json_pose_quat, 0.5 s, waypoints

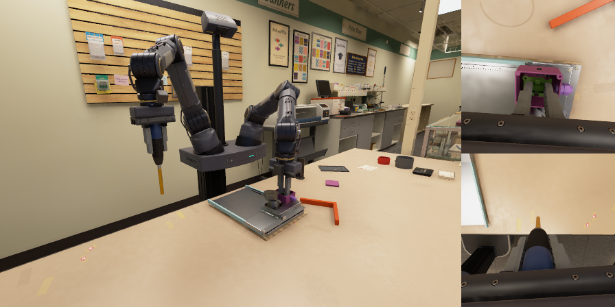R 392 -511 1042, -1 0 -100, 10 -100 0, 32. L 539 -110 833, -1 1 -100, 100 3 -1, 17. Base. Camera 997 -693 1163, -78 58 -24, 60 80 -4
{"right": {"position": [0.392, -0.511, 1.042], "rotation": [0.001, 0.999, 0.050, -0.007], "gripper": 0.032}, "left": {"position": [0.539, -0.110, 0.833], "rotation": [0.006, -0.695, -0.719, 0.002], "gripper": 0.017}, "base": [0.000, 0.000, 0.000]}

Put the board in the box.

{"right": {"position": [0.392, -0.511, 1.043], "rotation": [0.003, 0.999, 0.049, -0.005], "gripper": 0.022}, "left": {"position": [0.540, -0.110, 0.829], "gripper": 0.000}}
